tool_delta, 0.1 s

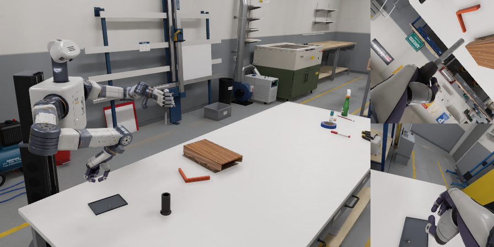R -351 683 1183, -3 100 -10, -95 -5 -31, 1, tips 18 35 106, 18 59 108, 7 44 74, -10 40 66, -21 39 60. L -33 471 1705, 98 9 15, -13 -19 97, 0, tips 35 -64 103, 20 -39 66, 5 -37 66, -9 -32 64, -22 -30 63. Base. Camera 815, 1 33 94, 100 -3 0

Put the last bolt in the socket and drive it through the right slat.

R500500500500500500501t500500500i500500500m500500500r500500500l500500500 L500500500500501500500t500499500i500494493m499492494r498490492l499489485 B490487552
